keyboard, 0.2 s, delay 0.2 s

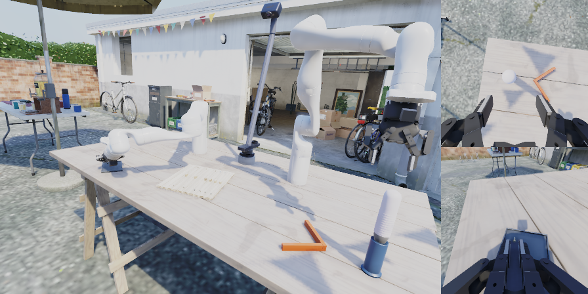R -550 425 1138, -50 52 70, 82 0 58, 13. L 441 169 556, -16 94 -30, -87 0 49, 71. Camera 466, 2 27 96, 100 -6 0

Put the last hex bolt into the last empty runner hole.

R> a4 f5 w6
